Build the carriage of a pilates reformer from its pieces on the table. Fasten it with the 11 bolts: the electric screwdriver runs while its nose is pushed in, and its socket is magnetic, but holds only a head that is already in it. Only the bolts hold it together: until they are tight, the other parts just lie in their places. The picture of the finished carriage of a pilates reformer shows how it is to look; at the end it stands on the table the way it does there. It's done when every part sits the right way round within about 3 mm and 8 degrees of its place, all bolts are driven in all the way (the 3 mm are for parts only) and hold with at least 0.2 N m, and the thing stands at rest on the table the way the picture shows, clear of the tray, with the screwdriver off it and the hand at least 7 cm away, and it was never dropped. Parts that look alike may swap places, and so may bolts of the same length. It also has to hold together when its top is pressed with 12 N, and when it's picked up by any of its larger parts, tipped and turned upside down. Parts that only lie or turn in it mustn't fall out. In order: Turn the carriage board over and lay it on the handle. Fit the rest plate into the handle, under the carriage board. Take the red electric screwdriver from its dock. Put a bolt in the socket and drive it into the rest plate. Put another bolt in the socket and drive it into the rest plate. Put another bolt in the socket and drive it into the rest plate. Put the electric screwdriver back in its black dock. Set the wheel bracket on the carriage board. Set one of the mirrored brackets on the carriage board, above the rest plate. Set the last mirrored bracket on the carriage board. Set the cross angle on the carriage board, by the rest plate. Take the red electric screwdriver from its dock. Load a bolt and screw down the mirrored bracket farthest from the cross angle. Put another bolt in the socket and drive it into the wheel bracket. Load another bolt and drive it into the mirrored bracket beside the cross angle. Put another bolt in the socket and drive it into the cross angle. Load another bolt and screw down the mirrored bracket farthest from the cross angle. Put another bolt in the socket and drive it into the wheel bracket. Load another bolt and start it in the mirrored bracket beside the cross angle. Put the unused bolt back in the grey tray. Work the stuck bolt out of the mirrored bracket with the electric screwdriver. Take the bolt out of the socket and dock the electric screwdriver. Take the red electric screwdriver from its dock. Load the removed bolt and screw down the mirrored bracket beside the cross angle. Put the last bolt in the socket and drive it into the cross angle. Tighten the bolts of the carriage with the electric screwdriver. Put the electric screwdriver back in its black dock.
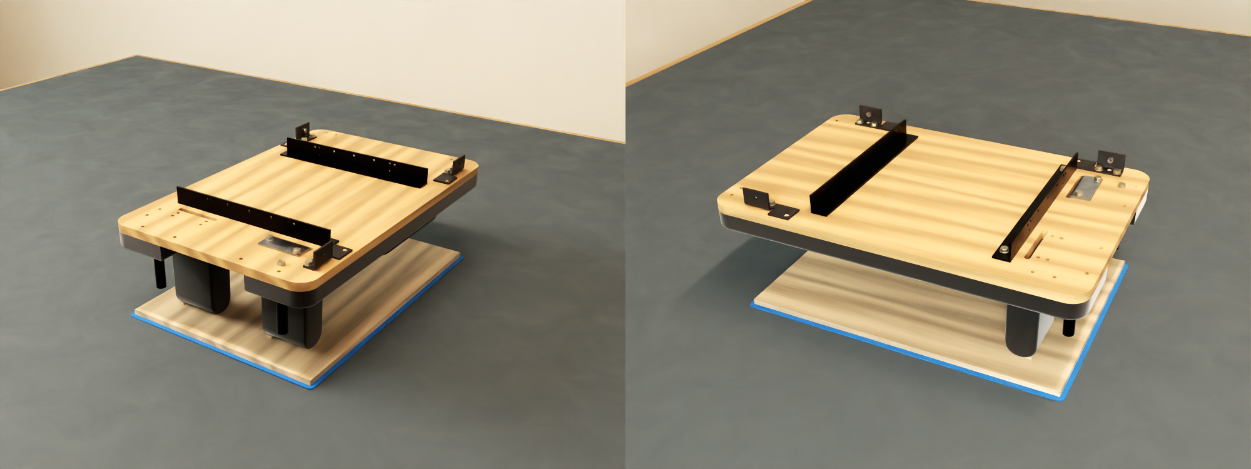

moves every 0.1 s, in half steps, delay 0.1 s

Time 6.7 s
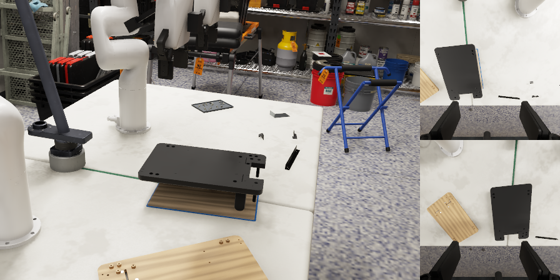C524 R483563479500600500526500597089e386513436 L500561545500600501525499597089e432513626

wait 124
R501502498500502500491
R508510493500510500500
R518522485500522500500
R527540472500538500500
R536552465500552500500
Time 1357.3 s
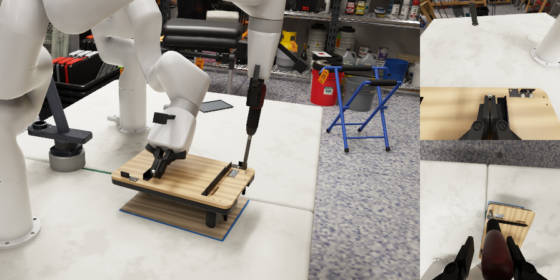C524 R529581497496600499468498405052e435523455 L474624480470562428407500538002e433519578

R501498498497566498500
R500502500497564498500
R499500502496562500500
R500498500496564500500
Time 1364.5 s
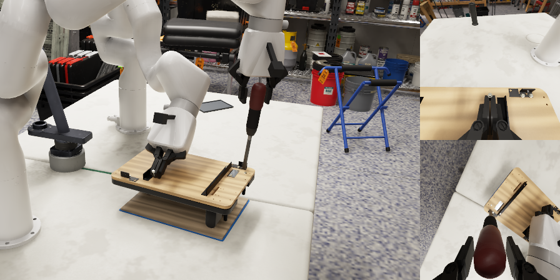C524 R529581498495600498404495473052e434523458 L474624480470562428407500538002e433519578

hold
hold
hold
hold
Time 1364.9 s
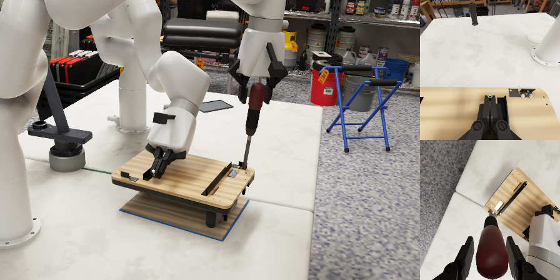C524 R529581498495600498404495473052e434523458 L474624480470562428407500538002e433519578

hold
hold
hold
hold
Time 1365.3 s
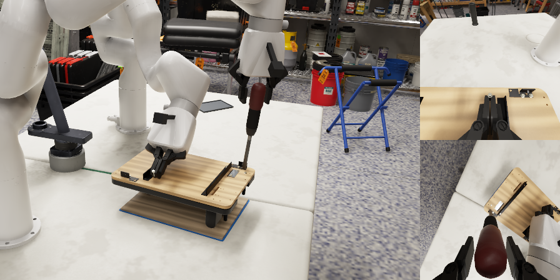C524 R529581498495600498404495473052e434523458 L474624480470562428407500538002e433519578

hold
hold
hold
hold
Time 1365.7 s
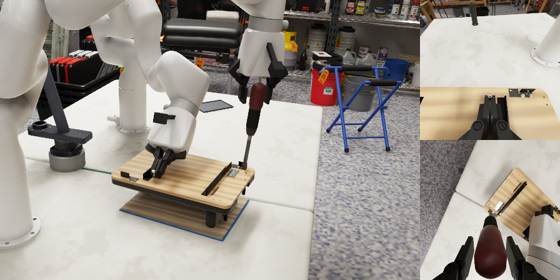C524 R529581498495600498404495473052e434523458 L474624480470562428407500538002e433519578

hold
hold
hold
hold
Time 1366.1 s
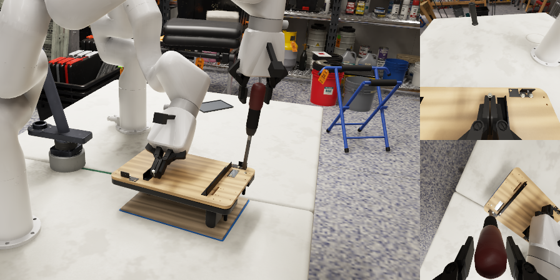C524 R529581498495600498404495473052e434523458 L474624480470562428407500538002e433519578

hold
hold
hold
hold
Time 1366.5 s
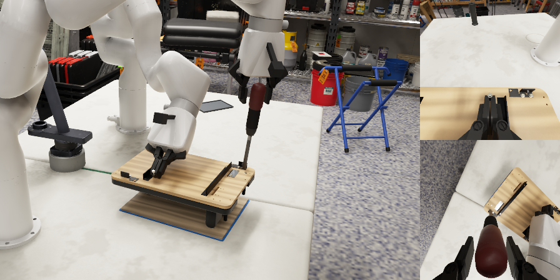C524 R529581498495600498404495473052e434523458 L474624480470562428407500538002e433519578

hold
hold
hold
hold
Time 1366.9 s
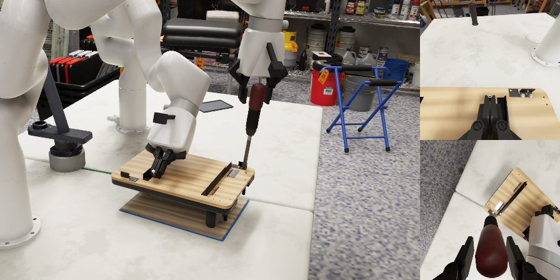C524 R529581498495600498404495473052e434523458 L474624480470562428407500538002e433519578

hold
hold
hold
hold
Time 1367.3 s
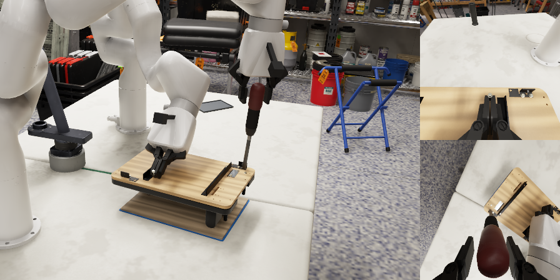C524 R529581498495600498404495473052e434523458 L474624480470562428407500538002e433519578

hold
hold
hold
hold
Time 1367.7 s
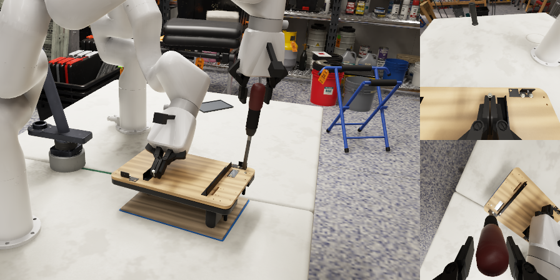C524 R529581498495600498404495473052e434523458 L474624480470562428407500538002e433519578

hold
hold
hold
hold
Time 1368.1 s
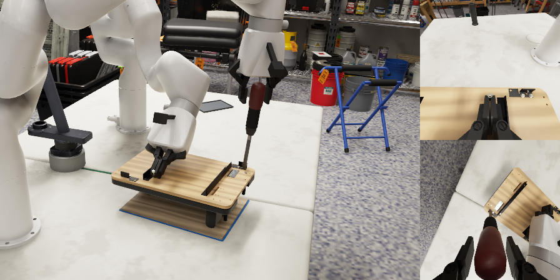C524 R529581498495600498404495473052e434523458 L474624480470562428407500538002e433519578

hold
hold
hold
hold
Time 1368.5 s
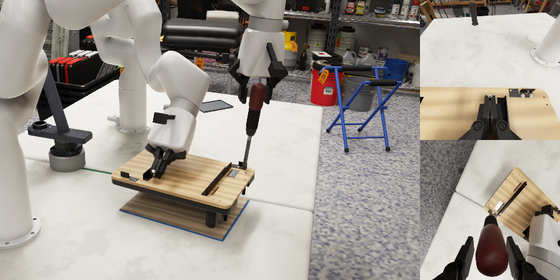C524 R529581498495600498404495473052e434523458 L474624480470562428407500538002e433519578

hold
hold
hold
hold
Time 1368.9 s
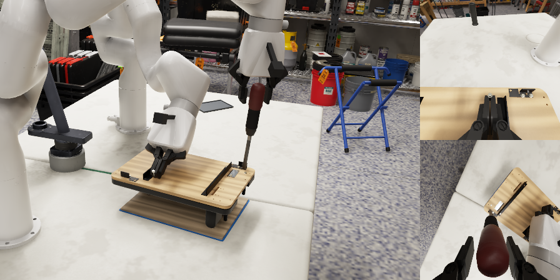C524 R529581498495600498404495473052e434523458 L474624480470562428407500538002e433519578

hold
hold
hold
hold
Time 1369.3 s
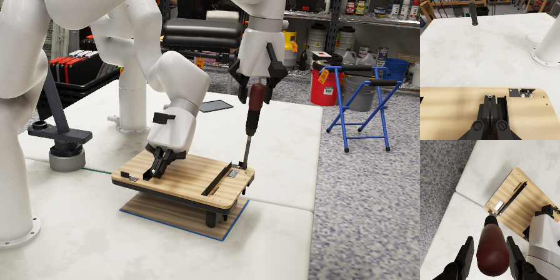C524 R529581498495600498404495473052e434523458 L474624480470562428407500538002e433519578

hold
hold
hold
hold
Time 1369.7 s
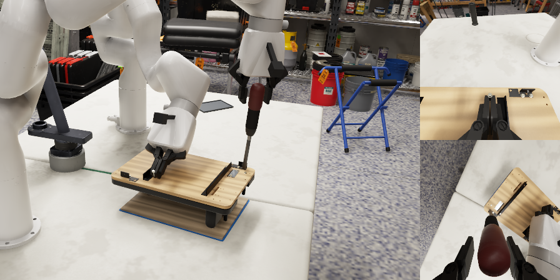C524 R529581498495600498404495473052e434523458 L474624480470562428407500538002e433519578

hold
hold
hold
hold
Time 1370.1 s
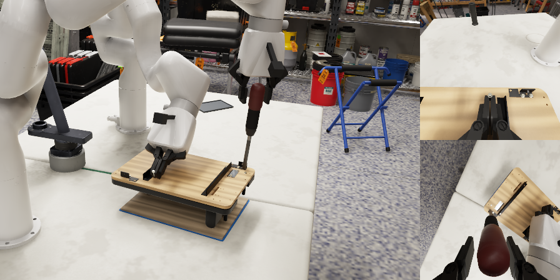C524 R529581498495600498404495473052e434523458 L474624480470562428407500538002e433519578

hold
hold
hold
hold
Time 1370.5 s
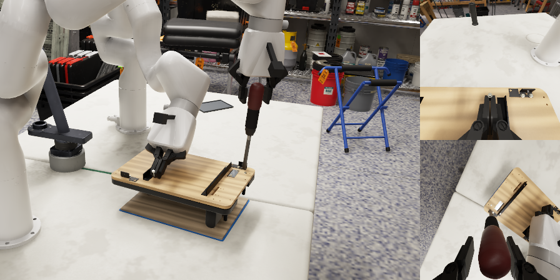C524 R529581498495600498404495473052e434523458 L474624480470562428407500538002e433519578

hold
hold
R500502496503500499500
R499504490504500500500
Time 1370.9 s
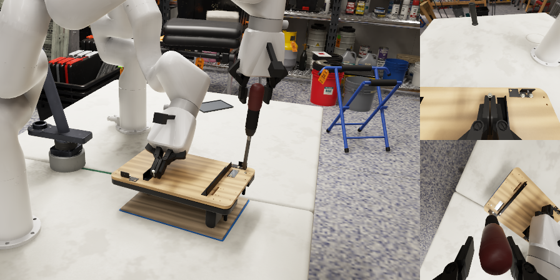C524 R529581498495600498404495473052e434522458 L474624480470562428407500538002e433519578

R497504485506502501500
R499502486509500500500
R500500488507500499500
hold
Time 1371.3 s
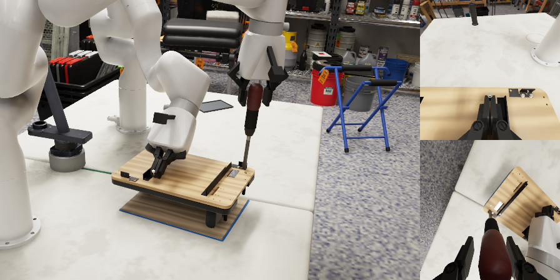C524 R529582495495600503404496474052e432521456 L474624480470562428407500538002e433519578

hold
R500500500500500500460
R500500500500500500460
R500500500500500500460
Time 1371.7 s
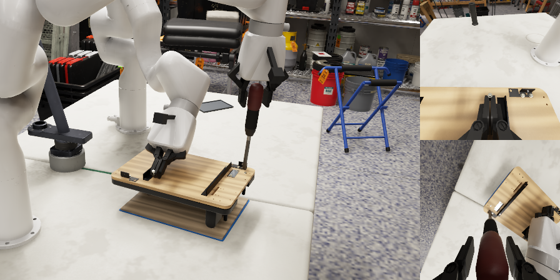C524 R529582495495600504404496474044e432521456 L474624480470562428407500538002e433519578

R500500500500500500460
R500500500500500500465
hold
hold
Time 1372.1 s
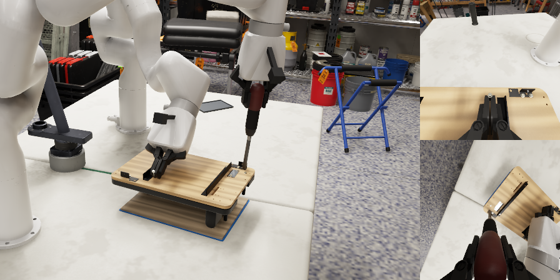C524 R529582495495600504404496474034e432521456 L474624480470562428407500538002e433519578

hold
hold
hold
hold
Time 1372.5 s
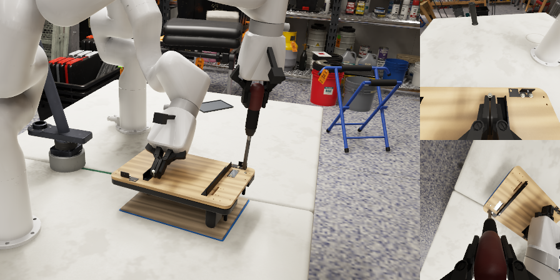C524 R529582495494600504404495474034e432521456 L474624480470562428407500538002e433519578

hold
hold
hold
hold
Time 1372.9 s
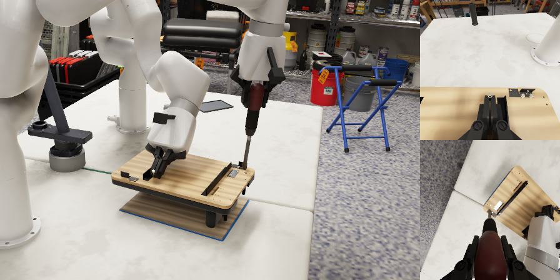C524 R529582495494600504404495474034e432521456 L474624480470562428407500538002e433519578

hold
hold
hold
hold
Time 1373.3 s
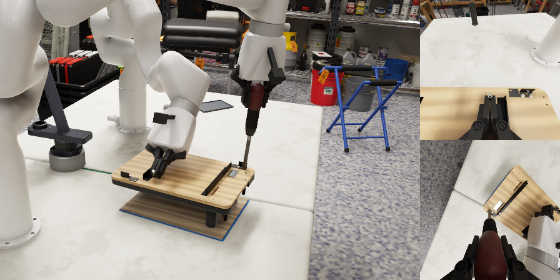C524 R529582495494600505404495474034e433521456 L474624480470562428407500538002e433519578

hold
hold
hold
hold
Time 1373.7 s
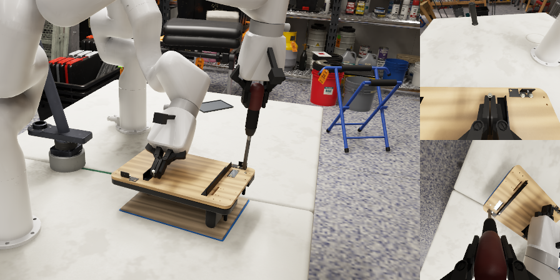C524 R529582495494600505404495474034e433521456 L474624480470562428407500538002e433519578

hold
hold
hold
hold
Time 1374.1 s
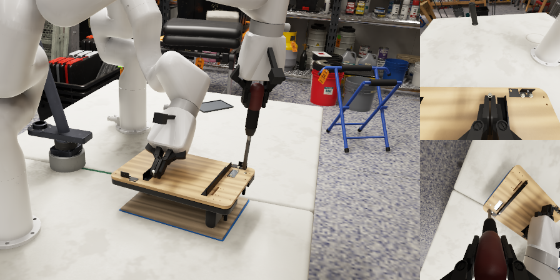C524 R529582495494600505404495474034e432521456 L474624480470562428407500538002e433519578

hold
hold
hold
hold
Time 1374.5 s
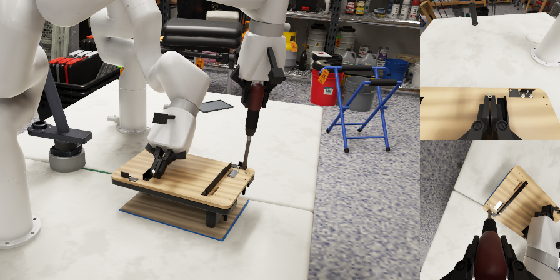C524 R529582495494600505404495474034e433521456 L474624480470562428407500538002e433519578

hold
hold
hold
hold
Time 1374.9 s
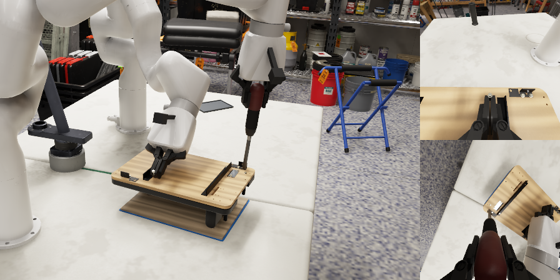C524 R529582495494600505404495474034e433521456 L474624480470562428407500538002e433519578

hold
hold
hold
hold
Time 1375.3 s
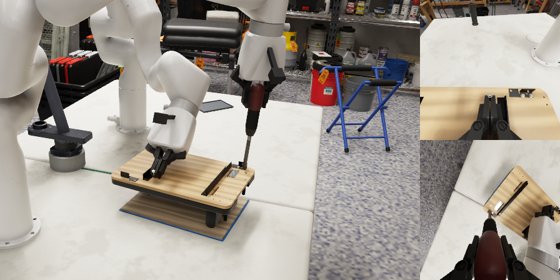C524 R529582495494600504404496474034e432521456 L474624480470562428407500538002e433519578

hold
hold
hold
hold
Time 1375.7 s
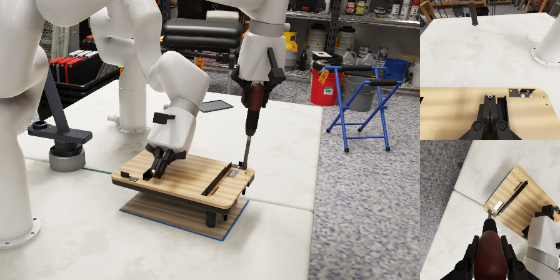C524 R529582495494600505404496474034e432521456 L474624480470562428407500538002e433519578

hold
hold
hold
hold
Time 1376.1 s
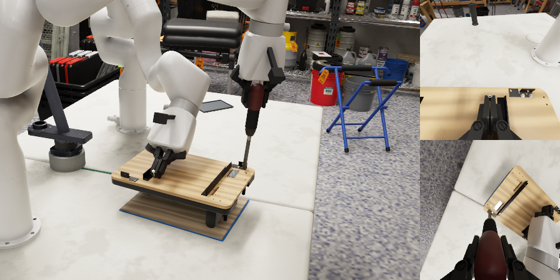C524 R529582495494600505404495474034e433521456 L474624480470562428407500538002e433519578

hold
hold
hold
hold
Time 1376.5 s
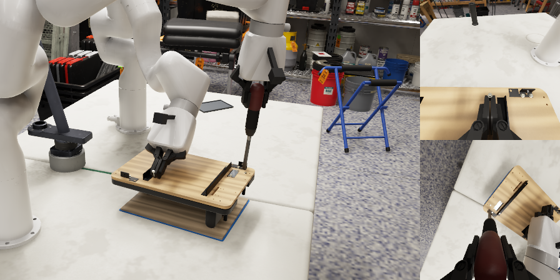C524 R529582495494600504404496474034e432521456 L474624480470562428407500538002e433519578

hold
hold
hold
hold
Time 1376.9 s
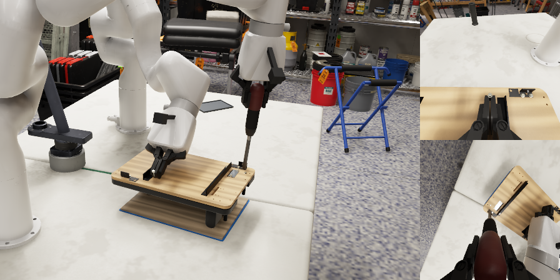C524 R529582495494600505404495474034e432521456 L474624480470562428407500538002e433519578

hold
hold
hold
hold
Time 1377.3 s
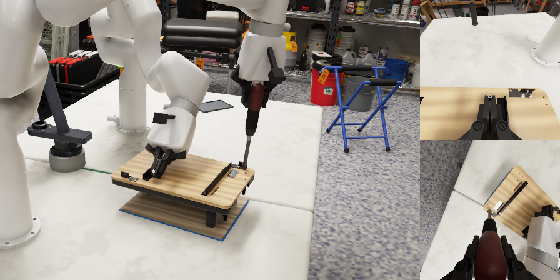C524 R529582495494600505404495474034e432521456 L474624480470562428407500538002e433519578

R501502498498498499500
R501502498498490499500
R500502500497482498500
R502502501497478498500
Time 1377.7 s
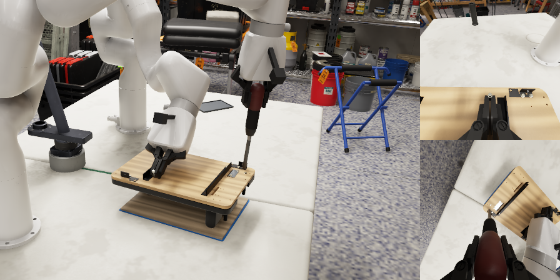C524 R529582495494600504406496467034e433521456 L474624480470562428407500538002e433519578

R502502501498476499500
R502502501498476499500
R501502503497476498500
R501502503498476499500
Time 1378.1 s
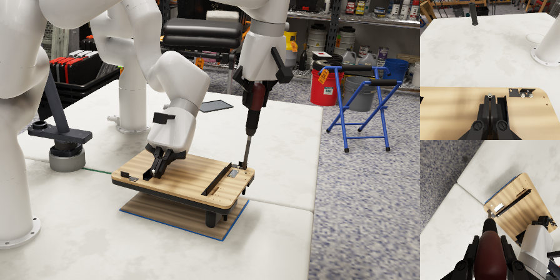C524 R529582495493600503413496451034e434522456 L474624480470562428407500538002e433519578

R499502502498478499500
R500502500498486499500
hold
R500500500
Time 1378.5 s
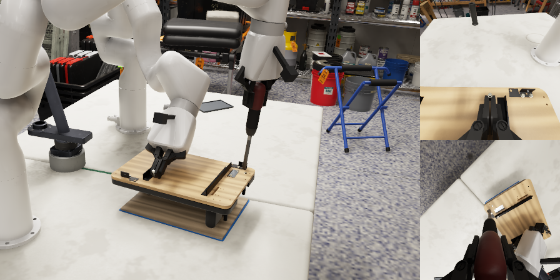C524 R529582495493600502419496442034e434522456 L474624480471562428407500538002e433519578

hold
hold
hold
hold
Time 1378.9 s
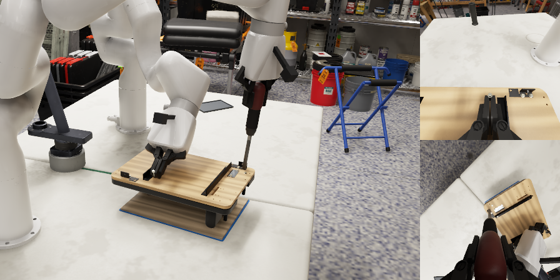C524 R529582495493600502419495442034e434522456 L474624480470562428407500538002e433519578

hold
hold
hold
hold
